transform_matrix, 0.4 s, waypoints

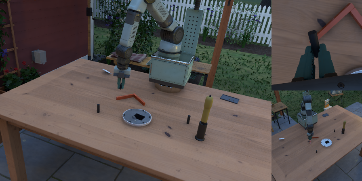R 349 -216 93, -3 -5 -100, -31 95 -4, 13. Camera 1514 310 696, -84 -31 -44, -38 92 8
matrix: -0.949 -0.315 -0.028 0.349 -0.313 0.948 -0.049 -0.216 0.042 -0.038 -0.998 0.093; gripper: 0.013

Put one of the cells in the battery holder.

matrix: -0.736 -0.677 -0.015 0.415 -0.676 0.736 -0.031 -0.138 0.032 -0.012 -0.999 0.092; gripper: 0.009
